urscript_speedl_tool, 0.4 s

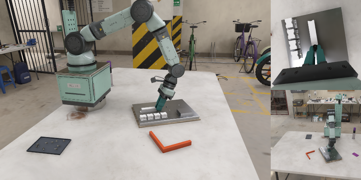R 114 473 912, -39 92 -8, -19 0 98, 12. Camera 1271, -1 37 93, 100 2 0

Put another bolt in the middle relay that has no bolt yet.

speedl(in_tool([0.037, -0.031, -0.046, -0.01, -0.14, 0.04]), a=5)
rq_move(222)
